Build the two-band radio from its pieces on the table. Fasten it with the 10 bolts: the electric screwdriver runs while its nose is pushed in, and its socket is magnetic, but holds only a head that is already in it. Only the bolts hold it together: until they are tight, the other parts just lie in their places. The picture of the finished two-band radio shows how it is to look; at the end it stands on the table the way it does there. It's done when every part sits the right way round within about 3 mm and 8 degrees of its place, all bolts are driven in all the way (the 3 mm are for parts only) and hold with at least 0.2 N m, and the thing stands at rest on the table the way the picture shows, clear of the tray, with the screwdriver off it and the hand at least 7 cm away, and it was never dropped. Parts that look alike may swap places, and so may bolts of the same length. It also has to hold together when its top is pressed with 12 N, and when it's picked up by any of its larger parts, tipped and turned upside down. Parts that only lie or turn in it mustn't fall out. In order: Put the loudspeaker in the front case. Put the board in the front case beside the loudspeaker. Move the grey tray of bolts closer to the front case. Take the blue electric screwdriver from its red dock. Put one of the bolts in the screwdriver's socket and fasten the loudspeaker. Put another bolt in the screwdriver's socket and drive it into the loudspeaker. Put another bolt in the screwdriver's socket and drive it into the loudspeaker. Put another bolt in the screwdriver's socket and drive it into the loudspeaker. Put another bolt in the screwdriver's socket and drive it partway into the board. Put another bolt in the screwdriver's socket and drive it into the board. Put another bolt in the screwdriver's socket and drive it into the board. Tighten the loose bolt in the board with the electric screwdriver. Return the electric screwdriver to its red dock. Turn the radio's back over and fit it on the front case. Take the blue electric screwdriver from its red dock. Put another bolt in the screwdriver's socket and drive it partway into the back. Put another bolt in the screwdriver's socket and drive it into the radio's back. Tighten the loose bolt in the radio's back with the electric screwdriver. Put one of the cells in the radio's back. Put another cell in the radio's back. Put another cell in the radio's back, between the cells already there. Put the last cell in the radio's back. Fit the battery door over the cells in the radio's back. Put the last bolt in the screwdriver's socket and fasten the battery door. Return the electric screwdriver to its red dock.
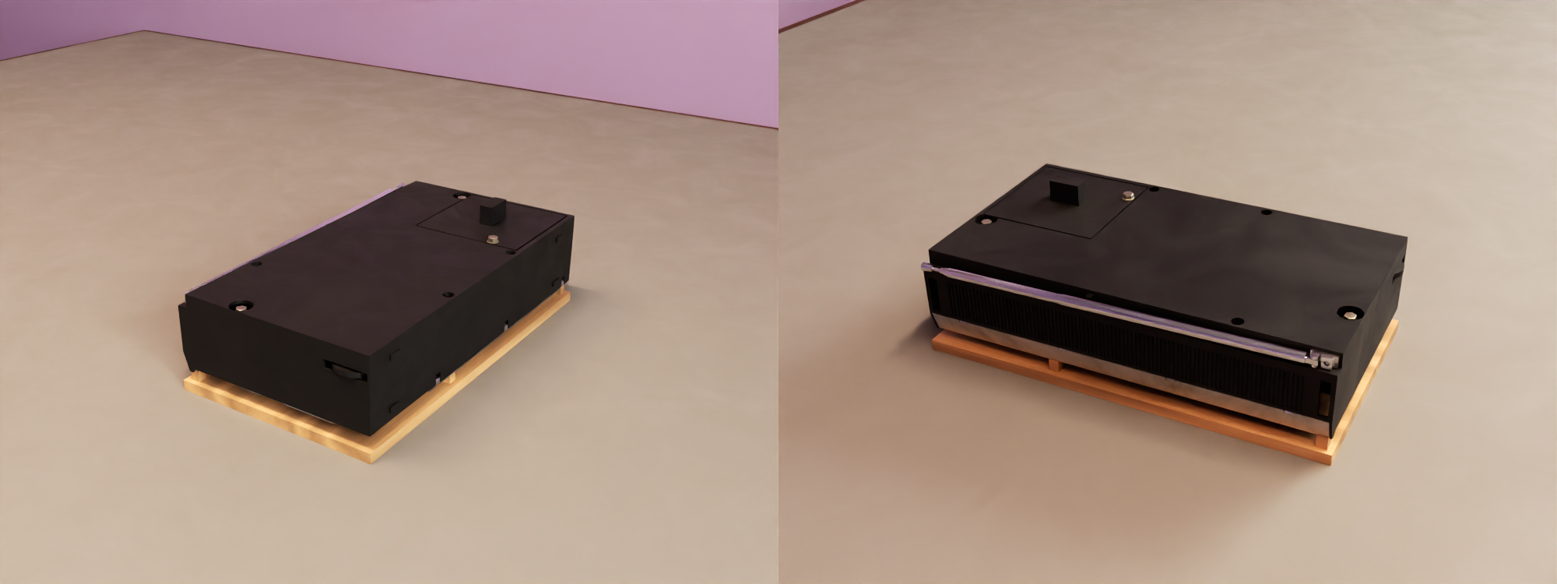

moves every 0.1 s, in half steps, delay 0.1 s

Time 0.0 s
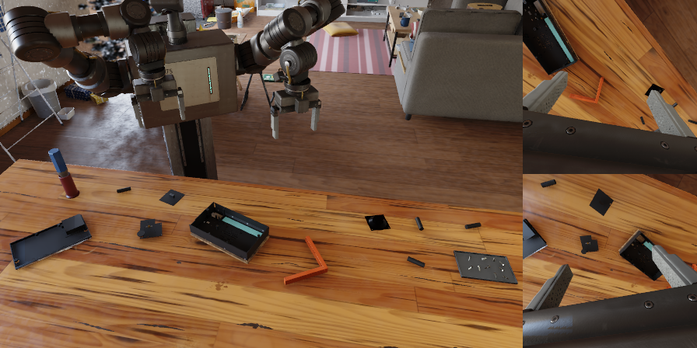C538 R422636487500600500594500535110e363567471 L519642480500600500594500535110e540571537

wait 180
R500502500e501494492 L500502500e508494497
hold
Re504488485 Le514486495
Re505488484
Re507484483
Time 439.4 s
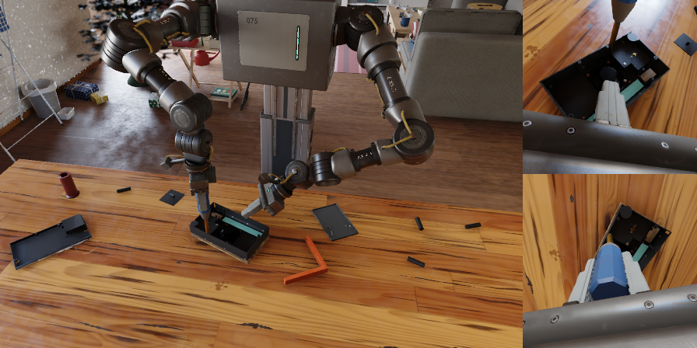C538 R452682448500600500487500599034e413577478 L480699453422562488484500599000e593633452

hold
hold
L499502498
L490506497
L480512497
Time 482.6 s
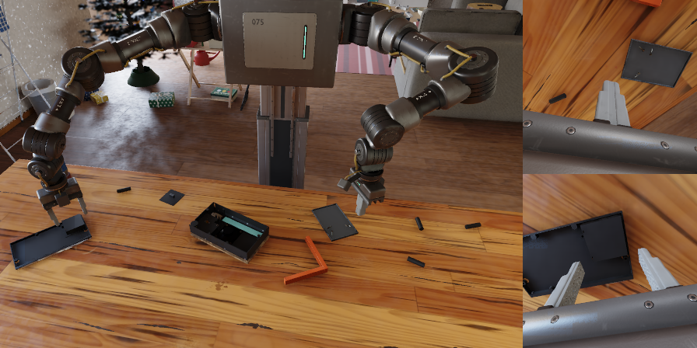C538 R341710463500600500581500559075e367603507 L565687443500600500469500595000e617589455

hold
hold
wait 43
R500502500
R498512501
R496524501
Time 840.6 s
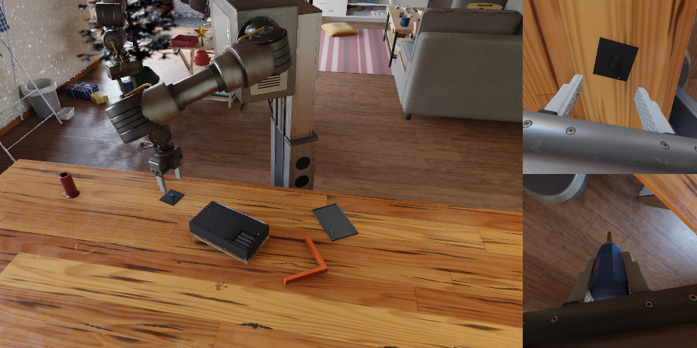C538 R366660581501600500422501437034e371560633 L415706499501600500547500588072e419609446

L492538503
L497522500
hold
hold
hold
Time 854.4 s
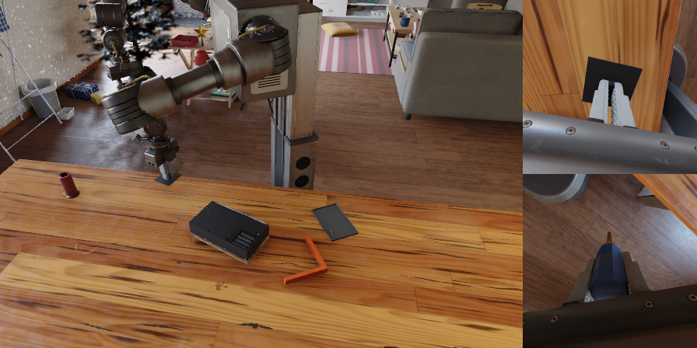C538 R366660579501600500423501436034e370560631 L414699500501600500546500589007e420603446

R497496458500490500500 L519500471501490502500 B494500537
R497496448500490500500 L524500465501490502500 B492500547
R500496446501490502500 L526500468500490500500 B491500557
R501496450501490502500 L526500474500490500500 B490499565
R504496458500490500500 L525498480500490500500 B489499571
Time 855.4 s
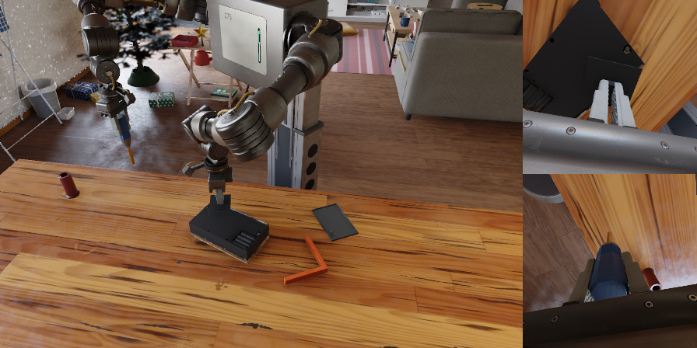C538 R385660506500600500473500404034e363561555 L469699468500600500488500599007e497604421

L503498500 B487499580
R497498507500502500500 L495498504 B487499575
R493498515 L489498505500502500500 B488499571
R488496521500504500500 L485498506500504500500 B490499564
R483496525500506500500 L479500505500506500500 B491499554
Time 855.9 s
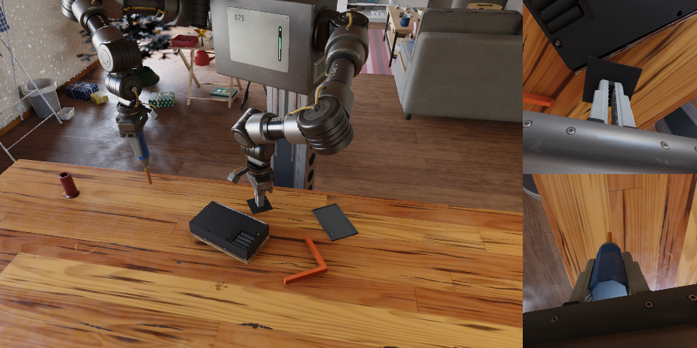C538 R406660482500600500498500400034e373561523 L497698466500600500463500593007e537604428

R476498528502508499500 L471500504500508500500 B492499544
R470500534502510499500 L466500505499510498500 B494500533
R465498537499510498500e471496536 L464498504499510498500e463492507 B496500522
R465498540499510498500 L462498505500510500500 B498500510
R467498539500510500500 L462500505498510501500
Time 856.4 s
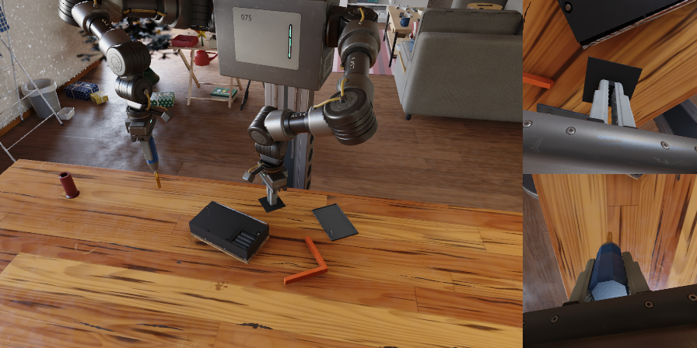C538 R410660480500600500502500400034e373561517 L502698468501600500459500591007e546604435

R473500534500510500500 L469502505498510501500
R481498521500506500500 L478500504
R491496511 L490498500500504500500
R499496506501502502500 L496498501
R501496502 L500500500
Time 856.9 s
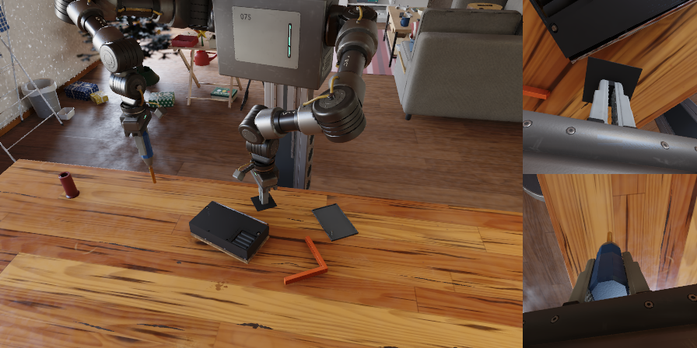C538 R405660486501600501496501400034e368561524 L496698469500600500465500594007e540603437

hold
hold
hold
hold
hold
hold
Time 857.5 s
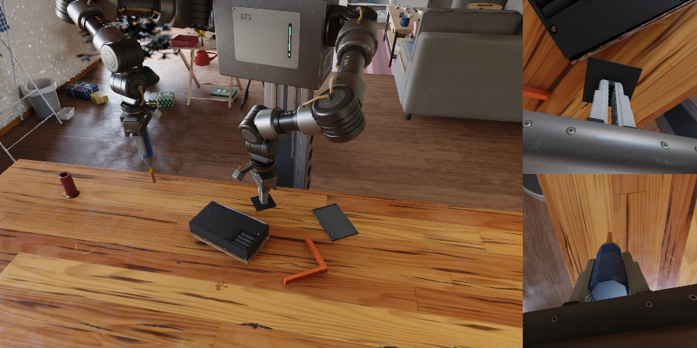C538 R405660486500600501496501400034e368561524 L496699469500600500465500594007e540603437

hold
L499500498500496500500
L496498495500488500500
L495496489500472500500
L491496481500454500500
L487496475500438500500
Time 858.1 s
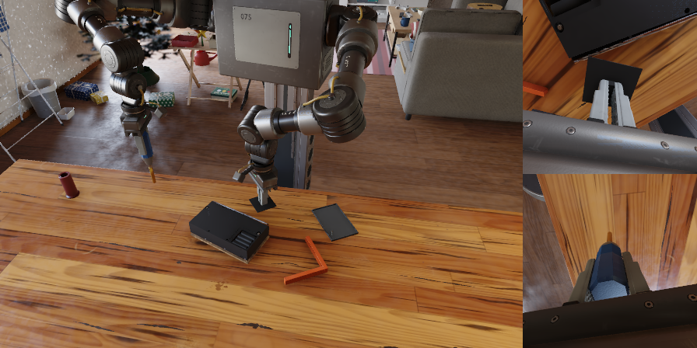C538 R405660486500600501496501400034e368561524 L495698467500600500453500588007e540603437

L484496472500428500500e496482498
L484494467498422501500
L483494466498420501500
L485498469500420500500e503504498
L485496466500420500500
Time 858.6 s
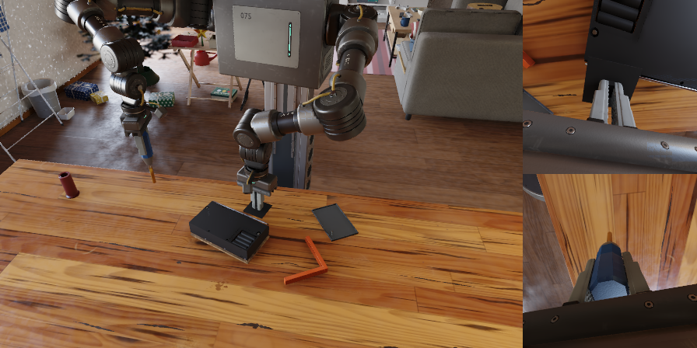C538 R405660486500600501496501400034e368560524 L491697460500600500410500543007e540602437

L484494467500420500500
L483492466500420500500e497492500
L484494467500420500500e493486500
L484494467500422500500
L484496467500420500500
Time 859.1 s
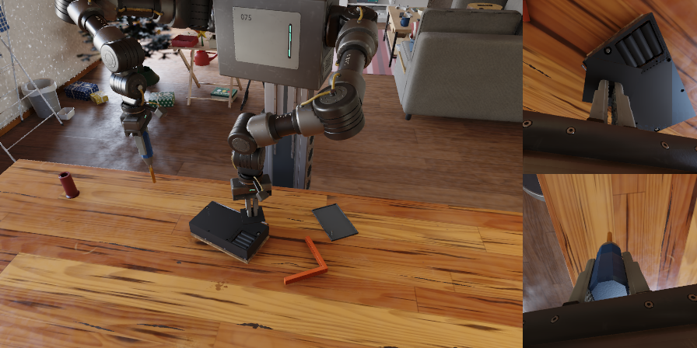C538 R405660486500600501496501400034e368561524 L487696451500600500403500475007e539601437

L485498469500420500500
L484500467498422501500
L485504469498426501500e494510505
L485516469500440500500
L486534471500468500500
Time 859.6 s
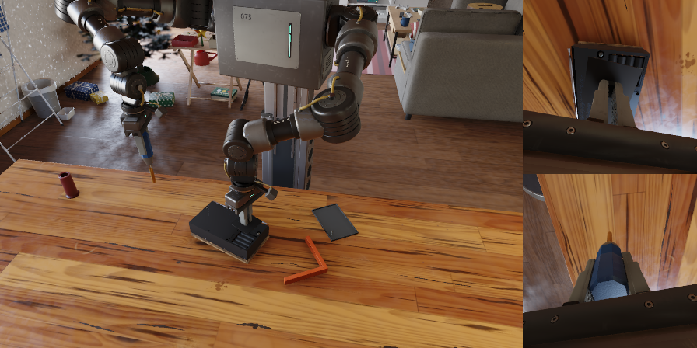C538 R405660486500600501496501400034e368561524 L482696443500600500440500420007e538604438

L491544477
L493540487
L498524497498500501500
L500512503
hold
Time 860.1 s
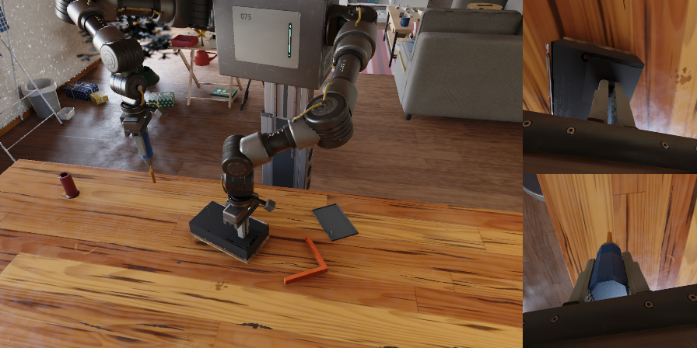C538 R405660486500600501496501400034e368560524 L480705439500600500447500415007e535609440

hold
hold
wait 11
L500500497
L499504496493500497500
L501506494490498497500
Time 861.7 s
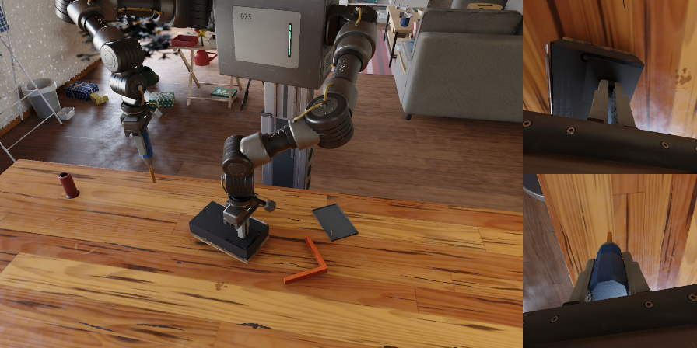C538 R405660486500600501496501400034e368560524 L481705439500600500447500415007e535609440

L500506497489500498500
L502504499492500499500
L501504502
L501504502
hold
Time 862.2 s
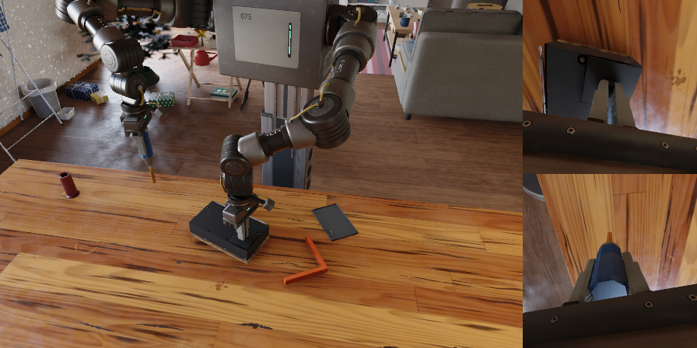C538 R405660486500600501496501400034e368560524 L480706439501600493447495415007e533610441

L499502506
hold
L499502506503500500500
L500502503506500501500
L500502503507500503500
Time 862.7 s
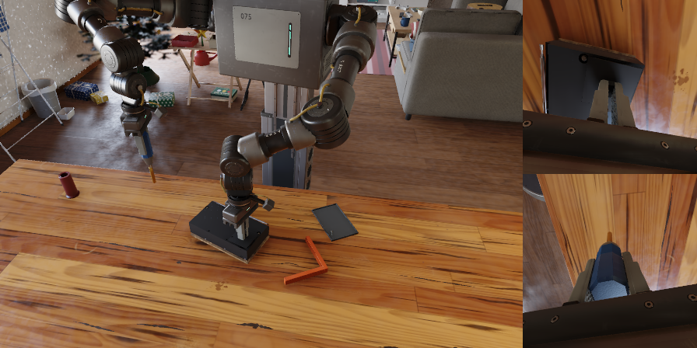C538 R405660486500600501496501400034e368560524 L480707439501600494447496415007e533610441

L500502503507500503500
L500502503507500503500
L500502500506500501500
L500502500506500501500
hold
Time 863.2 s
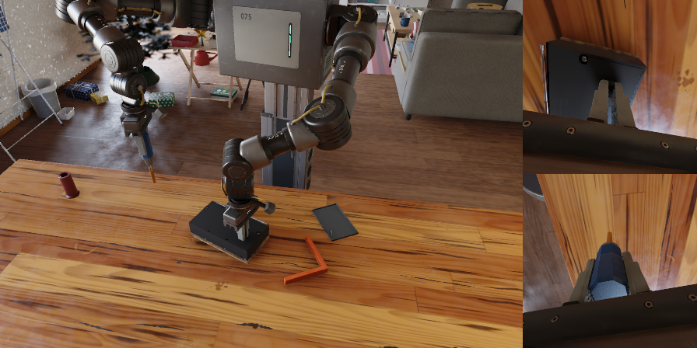C538 R405660486500600501496501400034e368560524 L480708439500600500447500415007e534611441

L500502497
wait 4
L502502499500500500515
L502502499500500500513
hold
hold
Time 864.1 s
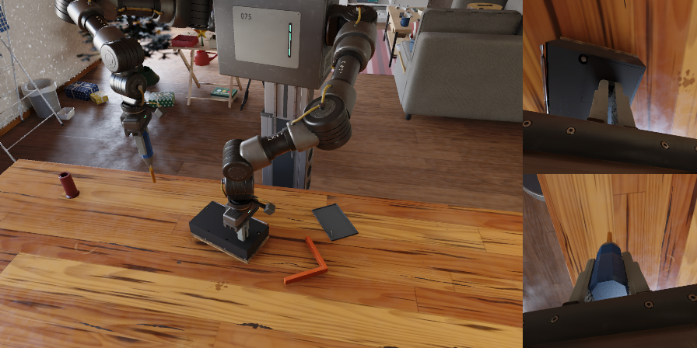C538 R405660486500600501496501400034e368561524 L480708439500600501447500415011e534611441

hold
hold
hold
hold
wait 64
R504498499500506500500 L500490500
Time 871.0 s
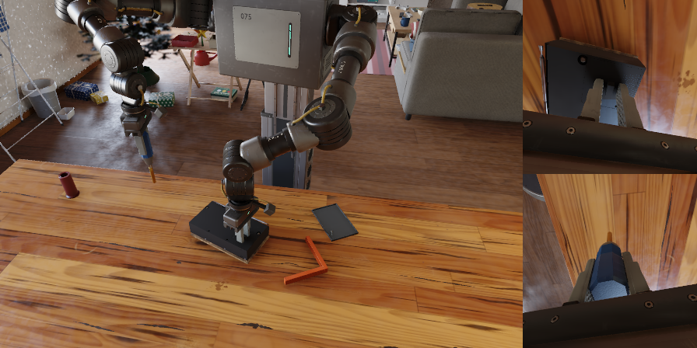C538 R405660486500600501496501400034e368560524 L480708439500600501447501415020e534611441

R510498500500512500500 L501476502
R522496499500526500500 L508452504
R534496495500542500500 L520434508
R544494493500556500500 L547440510500482500500e547450473
R550496494500562500500 L580470518500460500500e573466474
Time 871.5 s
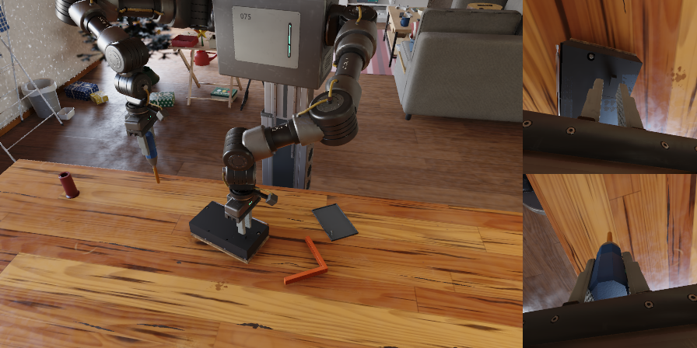C538 R411660485500600501468501405034e371561520 L484697440500600500450500413020e540604437

R551496495500564500500 L598496523502438499500e585484478
R551496495500566500500 L596508524502424499496e583496484
R548494495500566500500 L592512525502416499500
R546494496500566500500 L590510526502416499491
R548494495500566500500 L592512527502416499500e588518503
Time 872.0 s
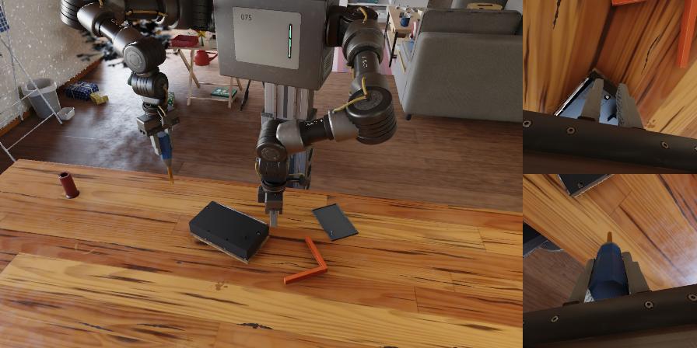C538 R423659484500600501423500437034e377562512 L507697446500600500511500401011e561604434

R551494495500568500500 L590514526500416500500
R551494492500568500500e537496466 L592516527500416500500
R550496494500566500500 L589516524500416500500
R549496492500566500500 L589514527502416499500
R550496494500568500500 L590514529502416499500
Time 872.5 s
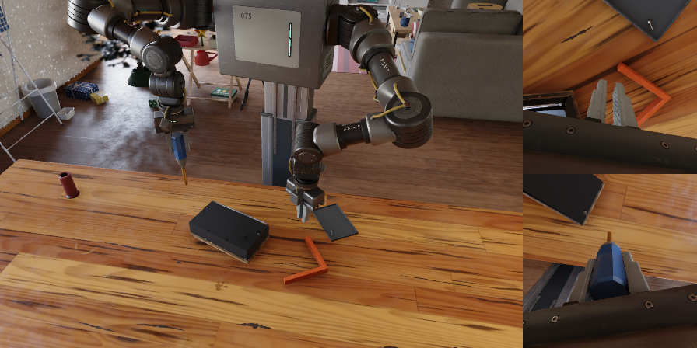C538 R434659482500600501401500483034e384562506 L528701451500600500569500428011e579607436

R550496494500568500500 L592518527500426500500
R550496494500566500500 L595526525500438500500e592510532
R550496494500566500500e542500472 L580538521500460500500
R551494492500568500500 L553548516
R551494492500568500500 L526548508
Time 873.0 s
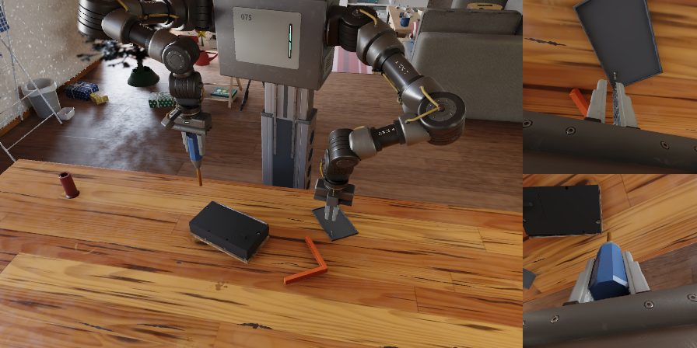C538 R448658480500600500411500546034e395563497 L550708458500600500596500472011e603611445

R548498495500566500500 L511544505
R548496495500566500500 L500524500500500500500
R549496496500568500500e544502478 L500510500
R552496497500568500500e551484482
R551494495500566500500e553476484
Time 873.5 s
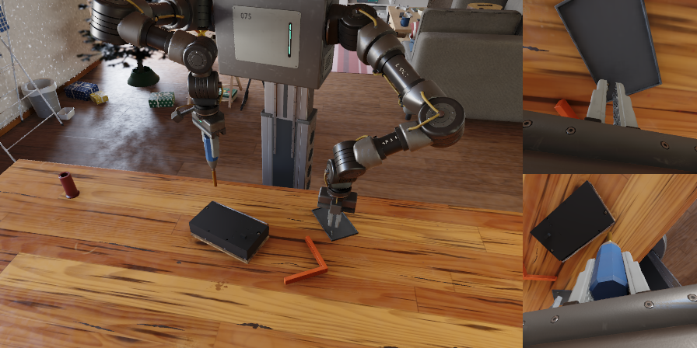C538 R459658479500600501446499584034e404565492 L551715458500600500596500472011e604615446

R550494494500566500500
R548494495499566498500
R546496496499566498500
R548494495500566500500e544504485
R548494495500568500500
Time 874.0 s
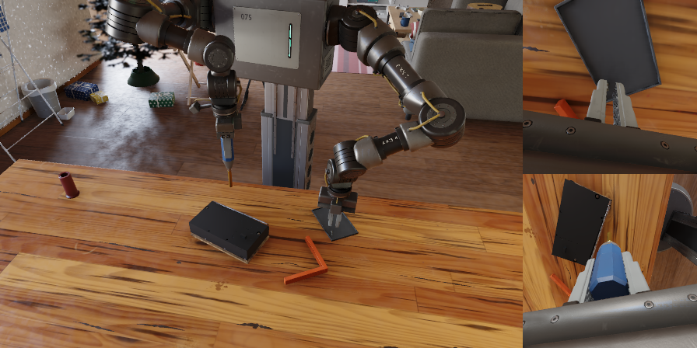C538 R472657477500600500506500600034e418563487 L551715458500600500596500472011e604615446

R552494494500566500500e553486488
R548496495500562500500e553480491
R542496494500558500500
R532498499499546498500
R522498499499532498500
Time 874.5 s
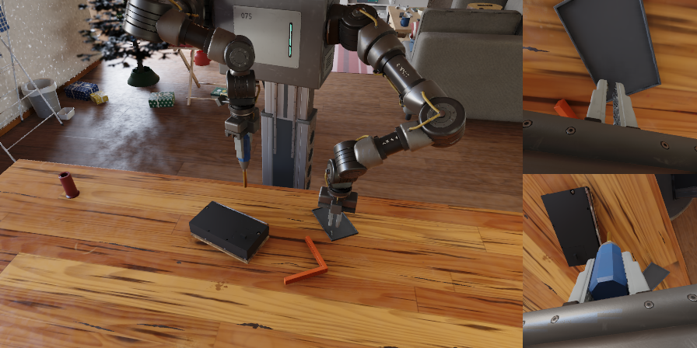C538 R483656475500600500554500584034e429562484 L551715458500600500596500472011e604615446

R510498500500516500500
hold
hold
hold
hold
hold
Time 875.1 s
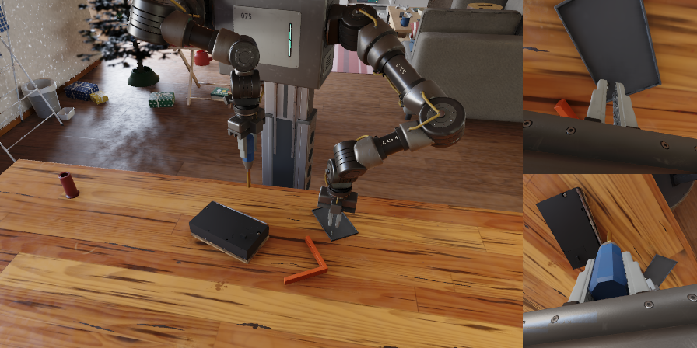C538 R485656475500600500560500580034e430563484 L551715458500600500596500472011e604615446

R500498500
hold
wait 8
L498506501
L497516500
L499526498
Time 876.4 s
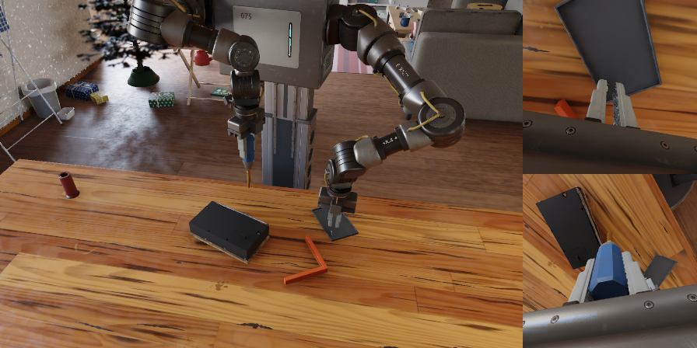C538 R485656475500600500560500580034e430563484 L551715458500600500596500472011e604615446

L502528499
L502522499
L500516500
L500508500
L500504500
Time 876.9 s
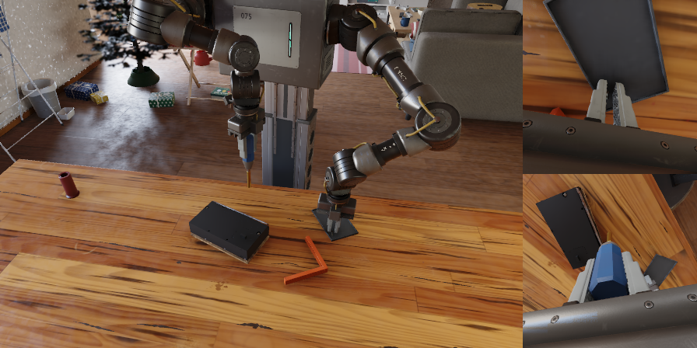C538 R485656475500600500560500580034e430563484 L551721458500600500596500472011e603619447

L500502500
hold
hold
L500500503500500500496
hold
L500500500500500500496
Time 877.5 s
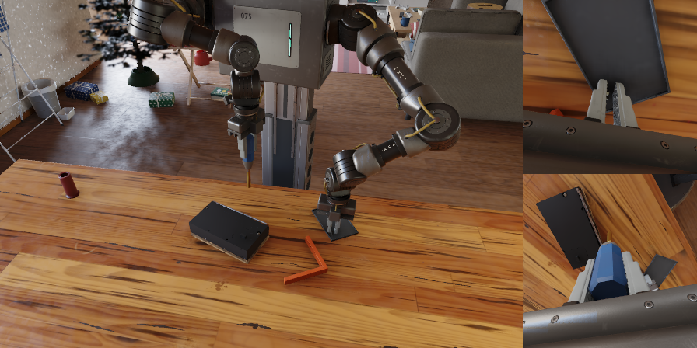C538 R485656475500600500560500580034e430563484 L551721458500600500596500472011e603619448

L500500500
L500500500500500500497
hold
hold
hold
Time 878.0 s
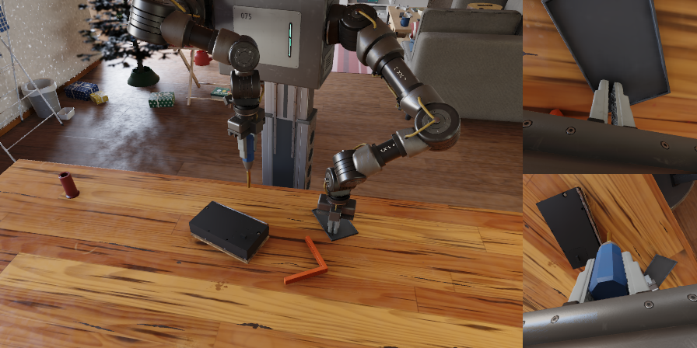C538 R485656475500600500560500580034e430563484 L551722458500600500596500472006e603619448

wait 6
L501496502500502500500
L504492502500504500500
L507490503500516500500
L508494504500532500500
L508496504500548500500
L511498505500558500500
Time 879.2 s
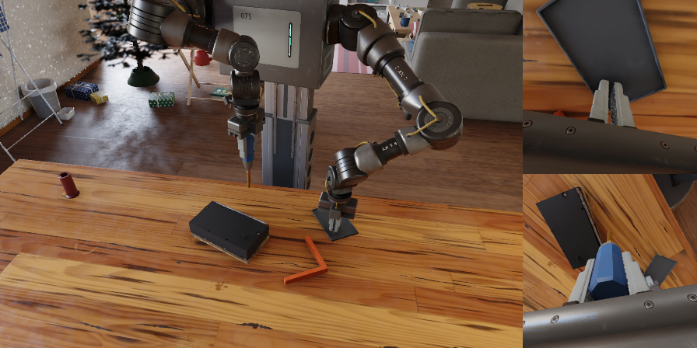C538 R485656475500600500560500580034e430563484 L552720459500600500591500458006e604618448

L511500505500560500500e505490496
L511502505500554500500
L510502503500540500500
L507504503500522500500
L506506501500510500515
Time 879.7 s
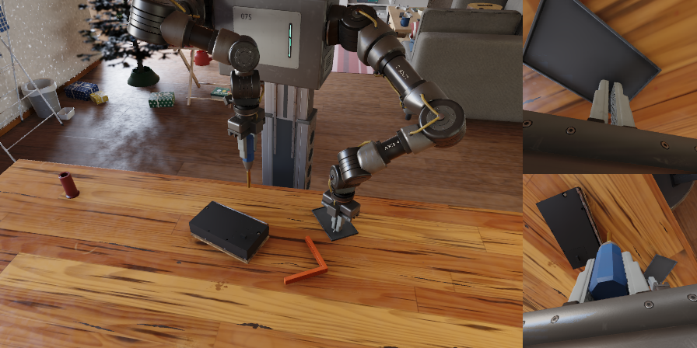C538 R485656475500600500560500580034e430563484 L555720459500600501566500425006e606616448

L503504500499504498505
hold
hold
hold
hold
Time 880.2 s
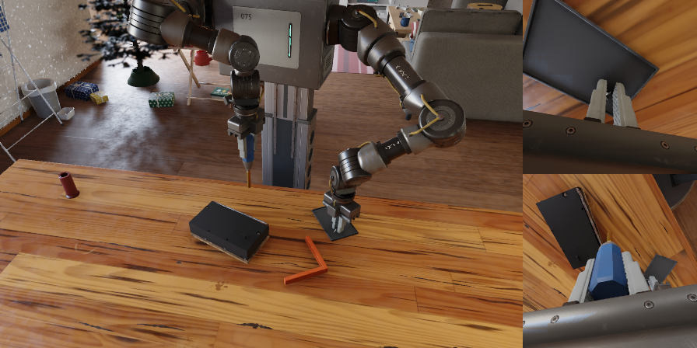C538 R485656475500600500560500580034e430563484 L555721459500600500562500422011e605617448

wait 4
L498500501500496500500
L497500500500494500500
L494500495500490500500
L491498491500488500500
L490498493500486500500
L490498493500486500500
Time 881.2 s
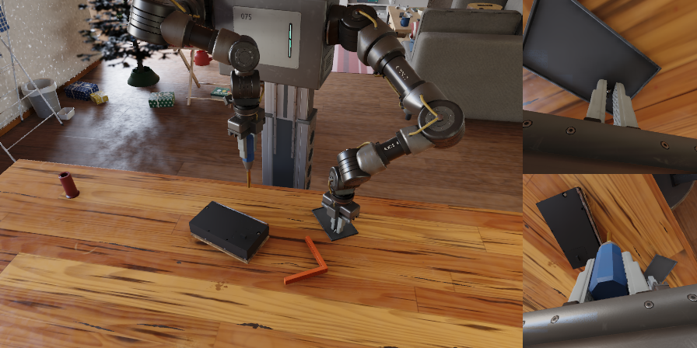C538 R485656475500600500560500580034e430563484 L554721458501600500567500426011e605617447

L490500493498486501500
L490500490498486501500
L493500493500488500500
L495498494500490500500
hold
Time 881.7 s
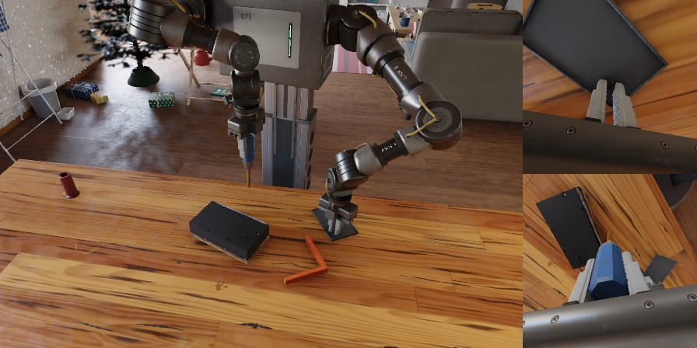C538 R485656475500600500560500580034e430563484 L552721456500600500575500434011e603618447

L500500500500498500500
L500502500
L498504501
hold
L501502502
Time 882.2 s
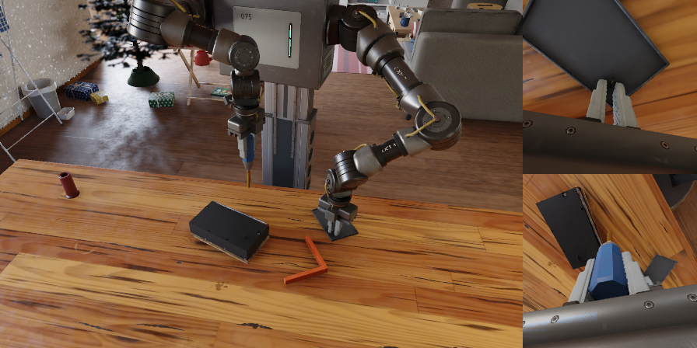C538 R485656475500600500560500580034e430563484 L552721456500600500577500436011e603618447

L501502502500500500495
hold
L500500500
L500500500500500500497
hold
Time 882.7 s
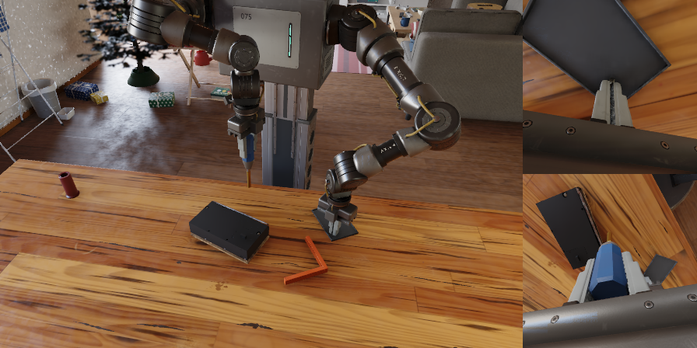C538 R485656475500600500560500580034e430563484 L552722456500600500577500436002e603618447

hold
hold
hold
hold
hold
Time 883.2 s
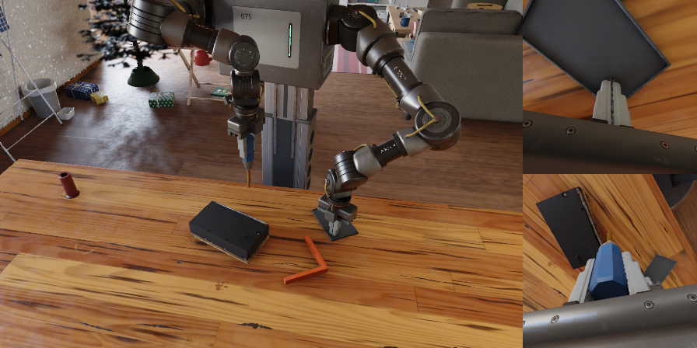C538 R485656475500600500560500580034e430563484 L552722456500600500577500436001e603618447

hold
hold
L500500500500500500514
L500500500500500500509
hold
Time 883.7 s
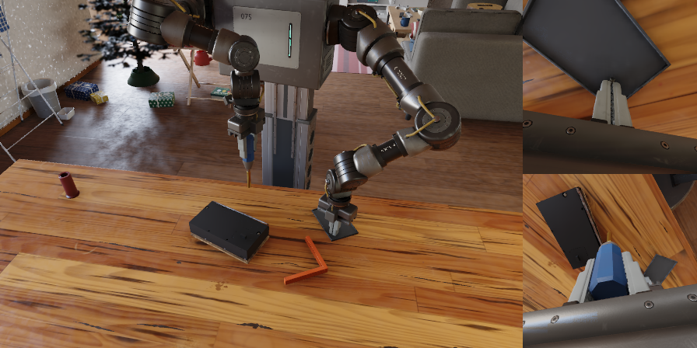C538 R485656475500600500560500580034e430563484 L552722456500600500577500436002e603618447

hold
hold
hold
hold
hold
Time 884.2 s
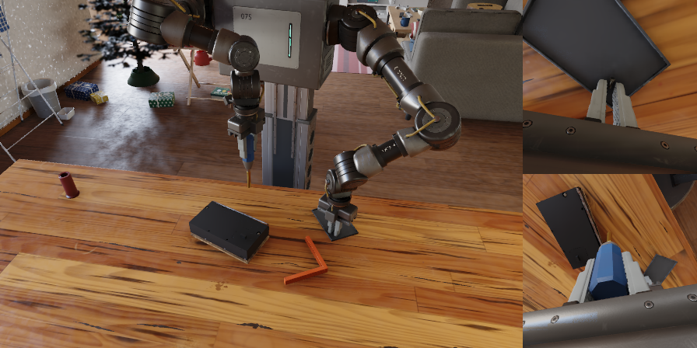C538 R485656475500600500560500580034e430563484 L552722456500600500577500436011e603618447

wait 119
L501502502500500500496
hold
L501502502500500500496
L501502502500500500497
hold
